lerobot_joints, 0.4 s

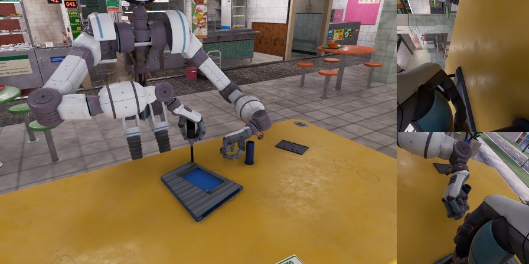R joints 77 37 -84 125 47 -60 32, 485 82 916, -5 1 -100, 52 86 -1, 24, tips 21 30 153, 34 72 154, 8 77 154. L joints 22 41 -13 96 104 -75 -150, 579 230 806, 59 -59 -55, 71 71 0, 0, tips 25 -50 133, 28 -66 135, 9 -56 80. Torso joints 520. Base. Camera 1529 -368 1458, -83 38 -42, 43 90 -3
{"right_j1.pos": 76.8, "right_j2.pos": 36.8, "right_j3.pos": -84.1, "right_j4.pos": 124.9, "right_j5.pos": 47.2, "right_j6.pos": -60.3, "right_j7.pos": 32.0, "right_grip.pos": 20, "right_thumb_x.pos": 20.5, "right_thumb_y.pos": 30.3, "right_thumb_z.pos": 152.7, "right_index_x.pos": 34.5, "right_index_y.pos": 72.4, "right_index_z.pos": 154.4, "right_middle_x.pos": 8.4, "right_middle_y.pos": 77.0, "right_middle_z.pos": 153.5, "left_j1.pos": 21.7, "left_j2.pos": 41.3, "left_j3.pos": -13.4, "left_j4.pos": 96.4, "left_j5.pos": 104.3, "left_j6.pos": -74.7, "left_j7.pos": -150.1, "left_grip.pos": 0, "left_thumb_x.pos": 24.7, "left_thumb_y.pos": -50.0, "left_thumb_z.pos": 132.5, "left_index_x.pos": 28.4, "left_index_y.pos": -66.0, "left_index_z.pos": 135.0, "left_middle_x.pos": 8.9, "left_middle_y.pos": -55.8, "left_middle_z.pos": 80.4, "t1.pos": 519.5, "forward.pos": 0.0, "left.pos": 0.0, "turn_left.pos": 0.0}

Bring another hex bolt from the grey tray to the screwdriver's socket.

{"right_j1.pos": 77.1, "right_j2.pos": 36.8, "right_j3.pos": -83.9, "right_j4.pos": 125.1, "right_j5.pos": 47.5, "right_j6.pos": -60.6, "right_j7.pos": 32.1, "right_grip.pos": 7, "right_thumb_x.pos": 23.9, "right_thumb_y.pos": 63.2, "right_thumb_z.pos": 142.5, "right_index_x.pos": 31.0, "right_index_y.pos": 57.9, "right_index_z.pos": 148.0, "right_middle_x.pos": 7.4, "right_middle_y.pos": 61.3, "right_middle_z.pos": 146.6, "left_j1.pos": 21.7, "left_j2.pos": 41.3, "left_j3.pos": -13.3, "left_j4.pos": 96.5, "left_j5.pos": 104.3, "left_j6.pos": -74.7, "left_j7.pos": -150.1, "left_grip.pos": 0, "left_thumb_x.pos": 25.4, "left_thumb_y.pos": -52.0, "left_thumb_z.pos": 131.4, "left_index_x.pos": 28.4, "left_index_y.pos": -63.0, "left_index_z.pos": 133.0, "left_middle_x.pos": 8.9, "left_middle_y.pos": -55.8, "left_middle_z.pos": 79.9, "t1.pos": 519.6, "forward.pos": 0.1, "left.pos": 0.0, "turn_left.pos": 0.0}
